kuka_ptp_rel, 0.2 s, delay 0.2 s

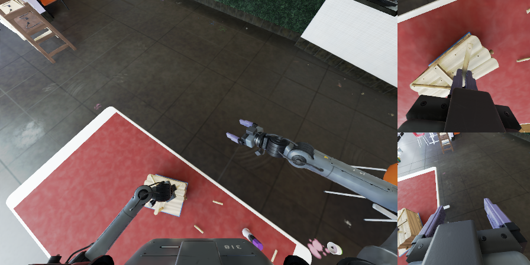R joints 44 72 -80 120 -6 -11 64, 480 -190 425, 60 60 -53, 70 -71 0, 94. L joints -23 27 -27 114 -51 -76 24, 181 164 185, 0 1 -100, -88 -48 0, 11. Torso joints 702. Base. Head 0 69. Camera 216 0 1049, 36 0 -93, 0 -100 0

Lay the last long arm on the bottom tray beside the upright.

L: PTP_REL {A1 0.02, A2 0.02, A3 -0.05, A4 -0.01, A5 0.01, A6 0.01, A7 0.04}
L: GRIP(8.2)
